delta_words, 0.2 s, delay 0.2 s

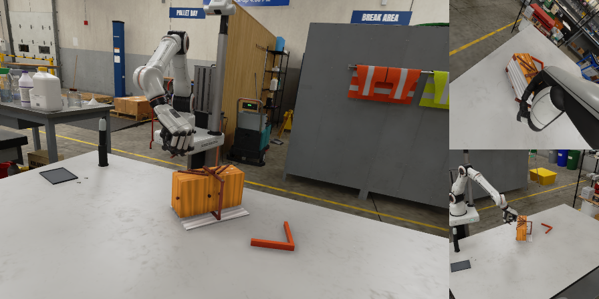R -158 326 915, -10 99 5, 93 11 -34, 0, tips 24 54 155, 27 77 157, 9 62 96, -14 58 85, -30 57 77. Base. Camera 503, 3 30 95, 100 -10 0

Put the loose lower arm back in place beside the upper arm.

R right 90 up 14 near 11 cw 2t501504498i500497498m500500500r500500500l500500500 B500500500
